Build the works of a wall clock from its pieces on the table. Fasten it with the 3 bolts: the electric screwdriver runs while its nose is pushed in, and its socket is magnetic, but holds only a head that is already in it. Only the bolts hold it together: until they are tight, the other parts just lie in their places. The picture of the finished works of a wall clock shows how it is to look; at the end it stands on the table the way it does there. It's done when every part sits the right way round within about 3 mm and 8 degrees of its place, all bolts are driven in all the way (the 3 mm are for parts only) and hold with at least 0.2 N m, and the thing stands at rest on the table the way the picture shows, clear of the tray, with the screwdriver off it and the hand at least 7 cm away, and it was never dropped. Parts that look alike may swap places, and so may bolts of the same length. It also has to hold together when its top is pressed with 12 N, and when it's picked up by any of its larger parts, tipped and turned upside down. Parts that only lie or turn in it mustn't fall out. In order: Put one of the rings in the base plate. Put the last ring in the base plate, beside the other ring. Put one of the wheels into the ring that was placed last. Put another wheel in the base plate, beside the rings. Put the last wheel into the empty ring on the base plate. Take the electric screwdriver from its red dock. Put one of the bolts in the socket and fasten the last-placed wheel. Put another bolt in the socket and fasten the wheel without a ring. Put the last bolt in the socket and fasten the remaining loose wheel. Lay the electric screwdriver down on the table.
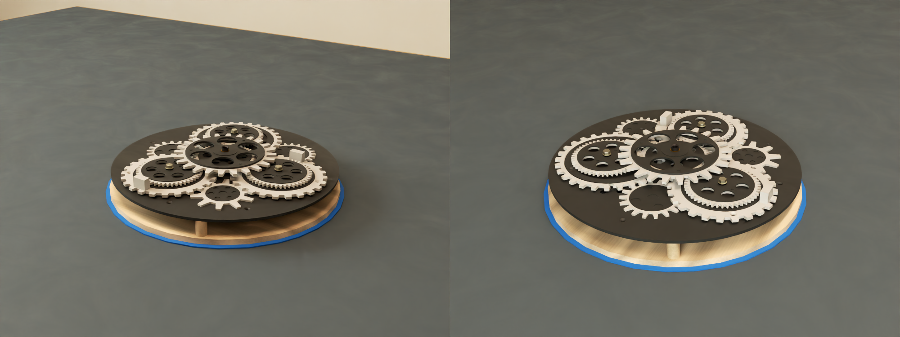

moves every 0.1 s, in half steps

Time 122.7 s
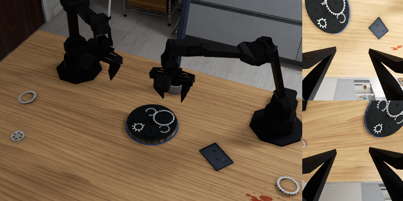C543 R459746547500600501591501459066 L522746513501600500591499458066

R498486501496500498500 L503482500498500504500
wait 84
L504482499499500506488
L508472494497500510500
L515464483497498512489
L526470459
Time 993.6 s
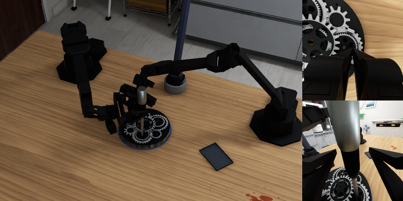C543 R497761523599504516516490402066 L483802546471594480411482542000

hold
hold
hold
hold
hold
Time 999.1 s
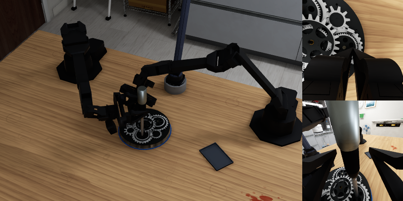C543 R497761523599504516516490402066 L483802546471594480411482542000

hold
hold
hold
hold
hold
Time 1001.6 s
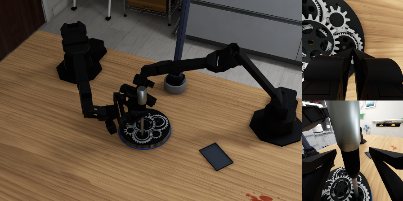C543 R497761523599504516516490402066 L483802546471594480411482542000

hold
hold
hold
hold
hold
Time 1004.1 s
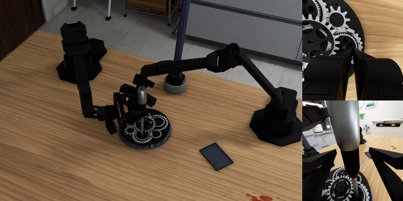C543 R497761523599504516516490402066 L483802546471594480411481542000

hold
hold
hold
hold
hold
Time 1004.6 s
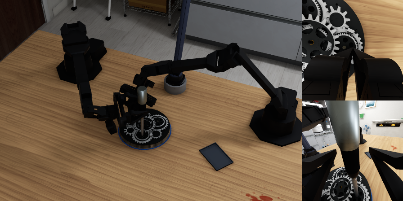C543 R497761523599504516516490402066 L483802546471594480411481542000

hold
hold
hold
hold
hold
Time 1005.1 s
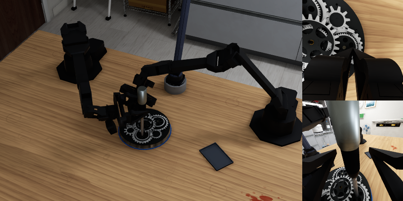C543 R497761523599504516516490402066 L483802546471594480411481542000

hold
hold
hold
hold
hold
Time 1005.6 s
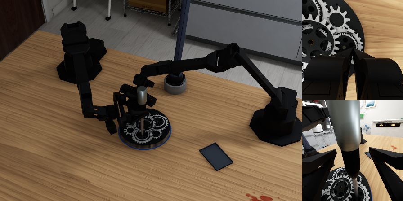C543 R497761523599504516516490402066 L483802546471594480411481542000

hold
hold
hold
hold
hold
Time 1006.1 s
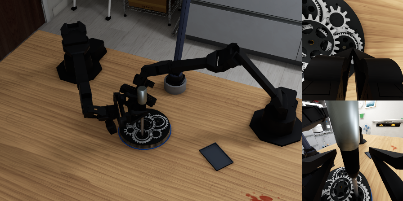C543 R497761523599504516516490402066 L483802546471594480411481542000

hold
hold
hold
hold
hold
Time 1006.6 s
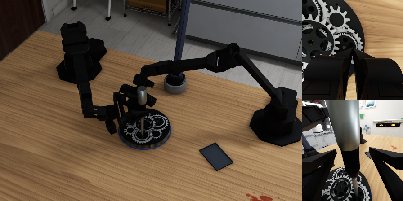C543 R497761523599504516516490402066 L483802546471594480411481542000

hold
hold
hold
hold
hold
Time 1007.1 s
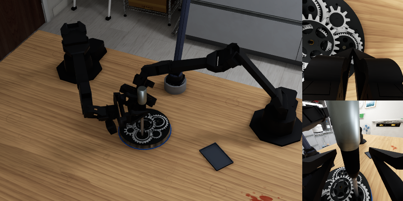C543 R497761523599504516516490402066 L483802546471594480411481542000

hold
hold
hold
hold
hold
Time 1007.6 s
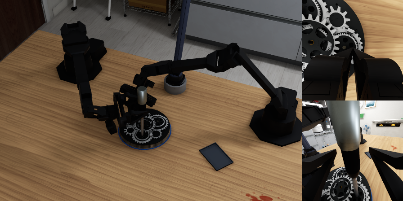C543 R497761523599504516516490402066 L483802546471594480411481542000

hold
hold
hold
hold
hold
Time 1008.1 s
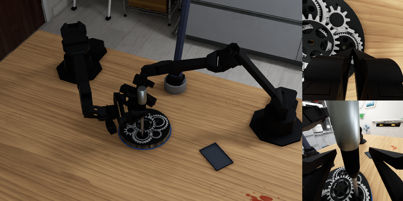C543 R497761523599504516516490402066 L483802546471594480411481542000

hold
hold
hold
hold
hold
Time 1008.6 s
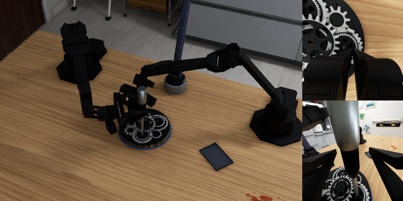C543 R497761523599504516516490402066 L483802546471594480411481542000

hold
hold
hold
hold
hold
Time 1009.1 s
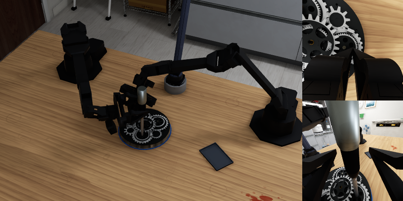C543 R497761523599504516516490402066 L483802546471594480411481542000

hold
hold
hold
hold
hold
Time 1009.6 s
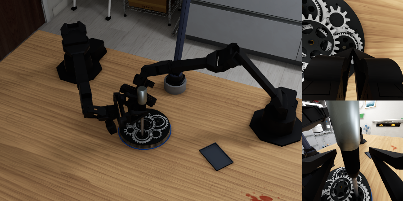C543 R497761523599504516516490402066 L483802546471594480411481542000

hold
hold
hold
hold
hold
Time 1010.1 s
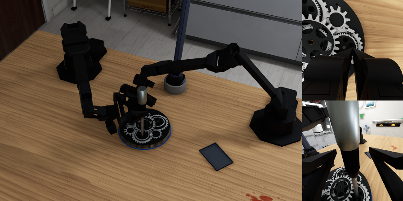C543 R497761523599504516516490402066 L483802546471594480411481542000

hold
hold
hold
hold
hold
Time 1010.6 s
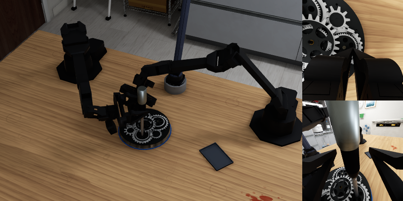C543 R497761523599504516516490402066 L483802546471594480411481542000

hold
hold
hold
hold
hold
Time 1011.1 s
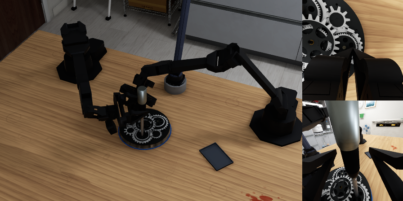C543 R497761523599504516516490402066 L483802546471594480411481542000

hold
hold
hold
hold
hold
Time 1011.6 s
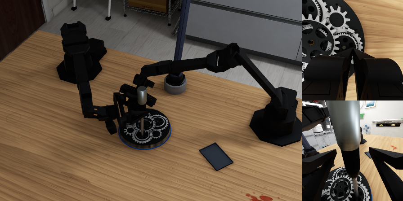C543 R497761523599504516516490402066 L483802546471594480411481542000

hold
hold
hold
hold
hold
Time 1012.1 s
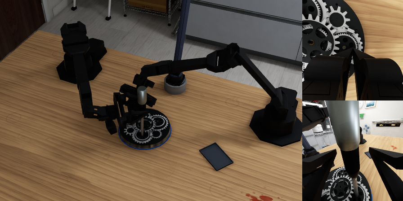C543 R497761523599504516516490402066 L483802546471594480411481542000

hold
hold
hold
hold
hold
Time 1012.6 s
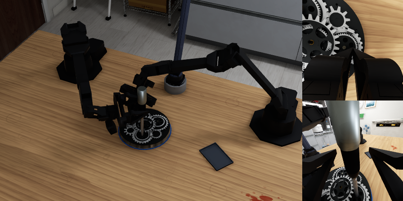C543 R497761523599504516516490402066 L483802546471594480411481542000

hold
hold
hold
hold
hold
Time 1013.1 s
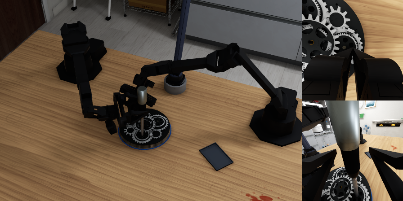C543 R497761523599504516516490402066 L483802546471594480411481542000

hold
hold
hold
hold
hold
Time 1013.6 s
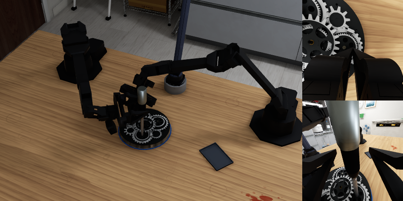C543 R497761523599504516516490402066 L483802546471594480411481542000

hold
hold
hold
hold
hold
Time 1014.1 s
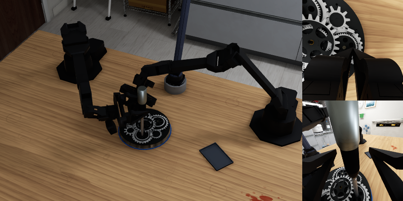C543 R497761523599504516516490402066 L483802546471594480411481542000

hold
hold
hold
hold
hold
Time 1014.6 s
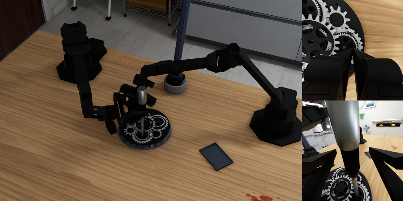C543 R497761523599504516516490402066 L483802546471594480411481542000

L527572504
L521554504502498486500
L514528504504498492500
L511512504503498495500
L507498502503498498500
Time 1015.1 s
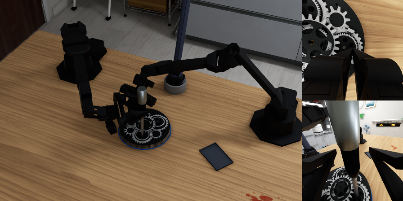C543 R497761523599504516516490402066 L483802546471594480411481542000

L503486500501498502500
R501474502 L497474500501498504500
R501456504492500496500 L495464497
R501430507486500496500 L493452495501500507500
R500412510 L491438495
